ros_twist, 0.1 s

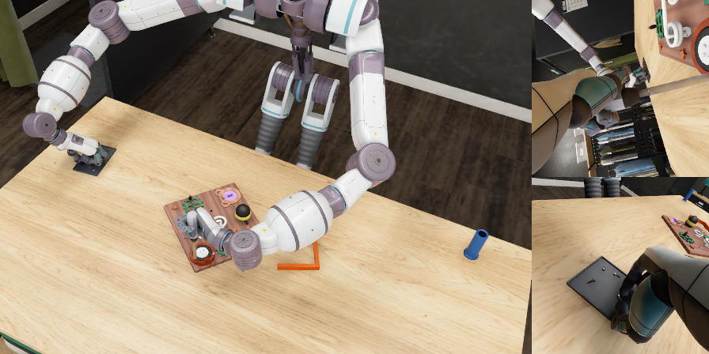R 557 -547 761, -13 -9 -99, -41 91 -3, 3, tips 24 41 133, 27 75 135, 9 54 93. L 803 -40 938, 47 -84 -29, 84 52 -15, 0, tips 82 -119 97, 31 -41 81, 7 -45 72. Base. Camera 1550 543 2149, -64 -26 -72, -42 90 5

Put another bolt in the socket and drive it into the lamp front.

right_twist: {linear: {x: 0.000, y: 0.000, z: 0.000}, angular: {x: 0.00, y: 0.00, z: 0.00}}
right_gripper: {position: 0.003}
right_thumb: {thumb_x: 0.000, thumb_y: 0.000, thumb_z: 0.000}
right_index: {index_x: -0.010, index_y: 0.006, index_z: 0.006}
right_middle: {middle_x: 0.000, middle_y: 0.000, middle_z: 0.000}
left_twist: {linear: {x: -0.001, y: 0.001, z: -0.005}, angular: {x: 0.00, y: 0.00, z: 0.00}}
left_gripper: {position: 0.000}
left_thumb: {thumb_x: 0.000, thumb_y: 0.000, thumb_z: 0.000}
left_index: {index_x: 0.000, index_y: 0.000, index_z: 0.000}
left_middle: {middle_x: 0.000, middle_y: 0.000, middle_z: 0.000}
cmd_vel: {linear: {x: 0.000, y: 0.000}, angular: {z: 0.00}}
